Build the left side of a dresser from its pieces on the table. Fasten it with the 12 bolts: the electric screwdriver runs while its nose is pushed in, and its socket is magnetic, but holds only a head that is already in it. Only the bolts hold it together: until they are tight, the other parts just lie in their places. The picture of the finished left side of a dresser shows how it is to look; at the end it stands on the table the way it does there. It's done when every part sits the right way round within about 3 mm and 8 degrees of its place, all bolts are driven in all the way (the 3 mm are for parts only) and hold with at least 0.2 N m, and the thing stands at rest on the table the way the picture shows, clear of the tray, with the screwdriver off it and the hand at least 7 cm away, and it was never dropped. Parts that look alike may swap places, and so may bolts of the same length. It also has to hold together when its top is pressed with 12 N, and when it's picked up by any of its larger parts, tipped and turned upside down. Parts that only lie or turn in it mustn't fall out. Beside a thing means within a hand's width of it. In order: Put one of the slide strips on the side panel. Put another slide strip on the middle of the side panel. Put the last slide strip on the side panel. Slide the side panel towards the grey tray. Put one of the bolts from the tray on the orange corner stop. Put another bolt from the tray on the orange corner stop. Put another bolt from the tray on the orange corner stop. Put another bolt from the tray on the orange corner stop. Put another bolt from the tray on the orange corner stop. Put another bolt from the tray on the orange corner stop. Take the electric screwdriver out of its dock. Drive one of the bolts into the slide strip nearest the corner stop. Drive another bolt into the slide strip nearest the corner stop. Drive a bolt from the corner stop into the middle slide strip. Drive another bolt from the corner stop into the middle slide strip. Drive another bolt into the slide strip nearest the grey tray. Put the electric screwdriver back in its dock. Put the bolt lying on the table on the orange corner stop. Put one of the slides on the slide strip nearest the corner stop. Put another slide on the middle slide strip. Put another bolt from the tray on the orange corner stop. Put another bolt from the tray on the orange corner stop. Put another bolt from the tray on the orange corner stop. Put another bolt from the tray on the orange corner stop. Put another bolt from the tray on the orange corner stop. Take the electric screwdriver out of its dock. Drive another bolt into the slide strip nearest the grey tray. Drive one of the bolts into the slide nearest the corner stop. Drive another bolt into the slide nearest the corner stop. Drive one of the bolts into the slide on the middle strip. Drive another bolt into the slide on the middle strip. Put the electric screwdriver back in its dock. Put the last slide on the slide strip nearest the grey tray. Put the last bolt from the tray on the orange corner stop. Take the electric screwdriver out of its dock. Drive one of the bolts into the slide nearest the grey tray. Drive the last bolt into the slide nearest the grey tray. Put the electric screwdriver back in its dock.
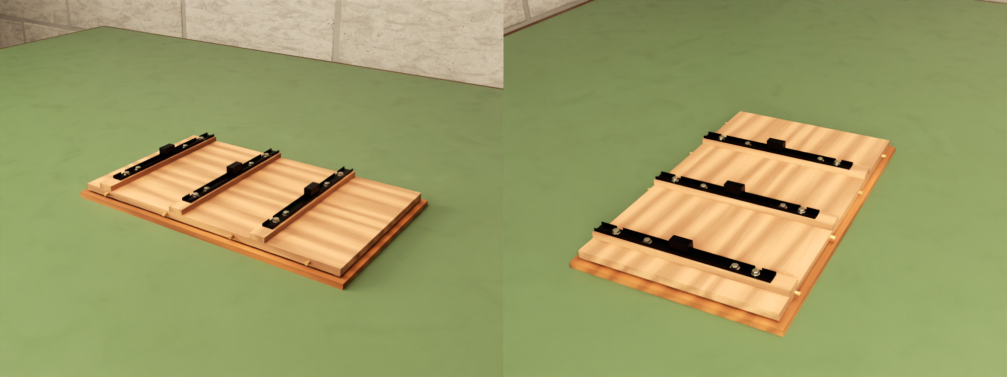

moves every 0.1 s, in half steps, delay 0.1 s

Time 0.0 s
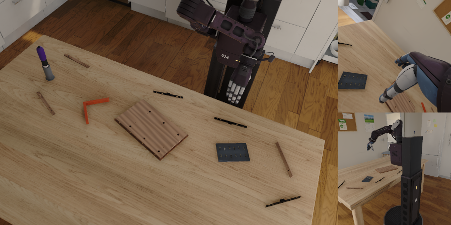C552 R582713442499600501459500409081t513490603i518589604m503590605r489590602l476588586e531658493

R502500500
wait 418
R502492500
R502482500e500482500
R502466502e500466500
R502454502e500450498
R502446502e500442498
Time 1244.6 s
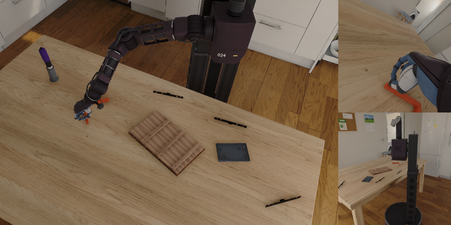C552 R417790460502600492403500477000t515533590i518543591m506538553r491536547l482535543e467723527

R504500504494526500500
R504498502494524500500t502505498
R504498502496524500500
R504500502496526500500
R504500504496526502500
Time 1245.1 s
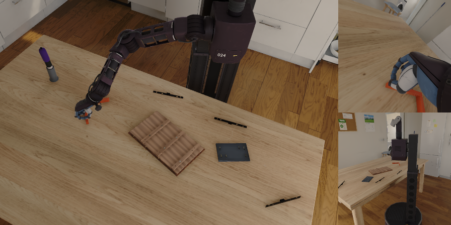C552 R418790460501599487400500498000t516533591i518543591m506538553r491536547l482535543e468726527

R504500502494524502500
R504500504494524502500
R504500504494526500500
R506500504496526502500
R504500502496524502500
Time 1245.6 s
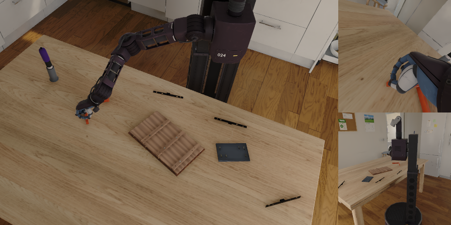C552 R418791461497598482402500520000t516533591i518543591m506538553r491536547l482535543e470730526

R504500502496524502500
R504498502494526502500e503506488
R504498502496526502500
R504498502496526502500e497492486
R504500502496524502500e495488484
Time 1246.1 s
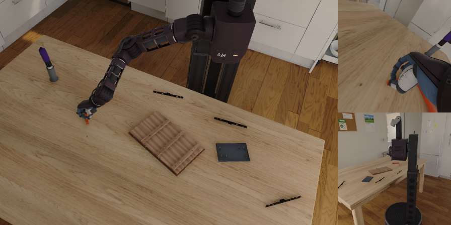C552 R418791462491598480408500540000t516533591i518543591m506538553r491536547l482535543e471732523

R504500504496524504500e493484483
R504500504496526504500e497490484
R504498504496526504500e497492482
R504498502496526502500e499494482
R504498502496524504500
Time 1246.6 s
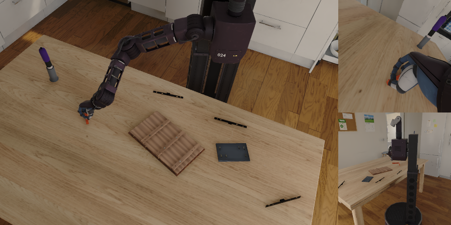C552 R418791462484596479419500558000t516533591i518543591m506538553r491536547l482535543e470729519

R504500502496524504500e498490480
R506502502496524504500e494478473
R504498502496526504500e492468469
R506498502498526504500e494470469
R504498504498524504500e496472468
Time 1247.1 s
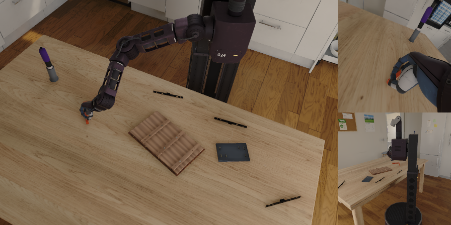C552 R418791463477595479433500574000t516533591i518543591m506538553r491536547l482535543e469726514

R504498504498524504500e498476468
R504498504498526504500e501480466
R506502502498526504500e503486466
R504500502498526504500e505486464
R504500502498524504500e507488464
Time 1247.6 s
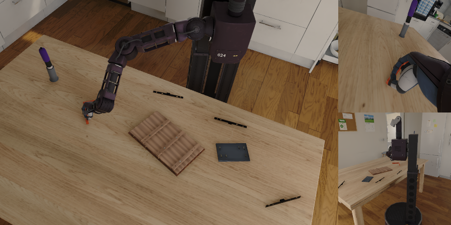C552 R419791464470594483450500587000t516533591i518543591m506538553r491536547l482535543e468720506

R504500502498524504500e509490465
R504502502500524506500e509496465
R504510502500522506500
R504520500500518504500
R504526502500512502500
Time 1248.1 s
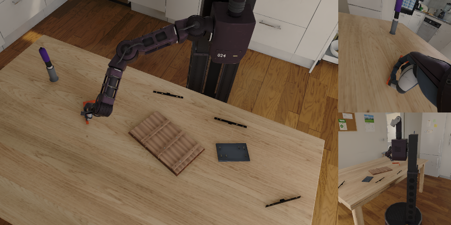C552 R419793464463592488468500595000t516533591i518543591m506538553r491536547l482535543e470718499

R504526502
R502516502
hold
R502500500
hold
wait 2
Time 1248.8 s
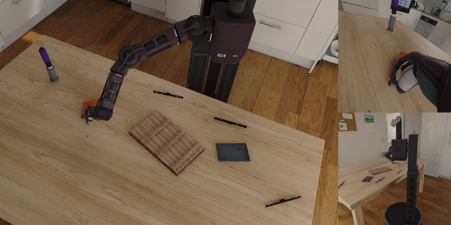C552 R419797464462592489471499596000t516533591i518543591m506538553r491536547l482535543e472722495

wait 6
R502500502t501505497
R502504502498500500500
R502510502
R502510500498502500500
R502508500
R502504500
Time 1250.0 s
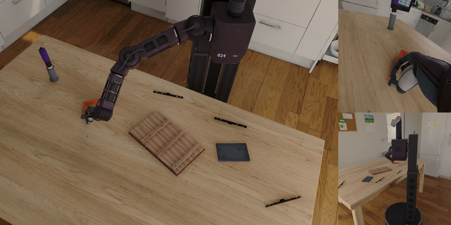C552 R419799464462592488472501596000t516533591i518543591m506538553r491536547l482535543e473723495

R502502500
Ri499496497
R502500500
hold
Ri501496498
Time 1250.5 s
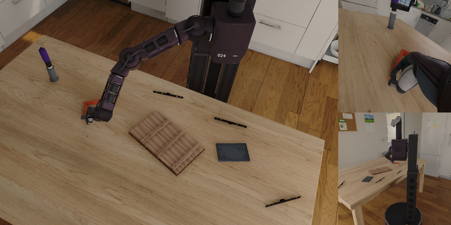C552 R419800464462592489472501596000t516533590i516544591m506538553r491536547l482535543e473724494

hold
hold
hold
hold
hold
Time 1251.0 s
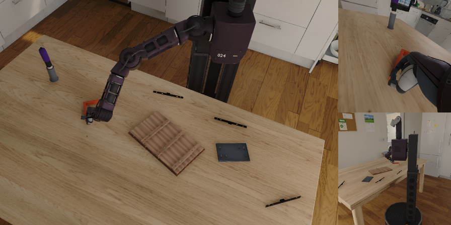C552 R419800464462592489472501596000t516533590i516544591m506538553r491536547l482535543e473724494

R502500502
hold
R502502500
hold
R500502500
R498502500
R496500498
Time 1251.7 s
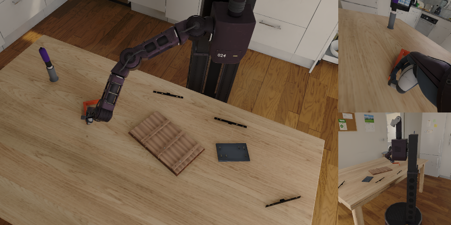C552 R419800464462592489472501596000t516533590i516544591m506538553r491536547l482535543e473724494

hold
hold
hold
Rt501504498
hold
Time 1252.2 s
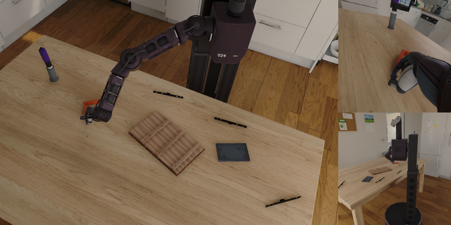C552 R418800464462592489472501596000t516533590i516544591m506538553r491536547l482535543e474725493

Re503518510
hold
Rt500504498
Rt500503499i500497498
Rt500501500i500499500
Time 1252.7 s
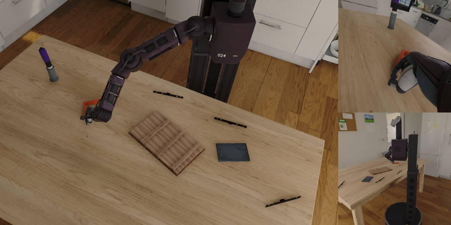C552 R418800464462592488472501596000t516533590i516544591m506538553r491536547l482535543e474727495

Rt500498500i500502500
Rt500496500i500504500
hold
hold
Rt500497501i500503501
hold
